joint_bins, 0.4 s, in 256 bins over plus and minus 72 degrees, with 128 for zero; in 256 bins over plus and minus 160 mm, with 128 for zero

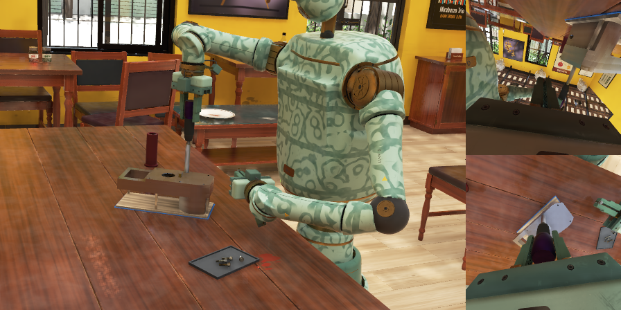R joints 109 41 -91 119 135 -111 85, 413 -145 1024, 0 1 -100, -50 87 0, 35. L joints 19 40 -48 112 140 -53 -80, 314 10 892, -9 -100 0, 100 -9 0, 4. Torso joints 298. Base. Camera 1017 1432 1423, -41 -87 -29, -91 41 8

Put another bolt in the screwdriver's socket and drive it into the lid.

128 128 128 128 128 128 128 57 128 128 128 128 128 128 128 0 128 128 128 128
